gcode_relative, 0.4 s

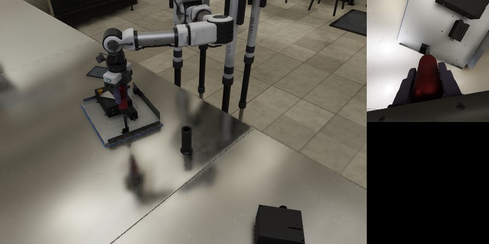R 740 24 186, 1 0 -100, -98 -18 -1, 36. Base. Camera 1393 739 856, -64 -43 -64, -56 83 0

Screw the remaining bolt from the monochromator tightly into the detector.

G91 G1 X0.6 Y-0.1 Z36.3 A0.0 B0.0 C0.0 S0.3
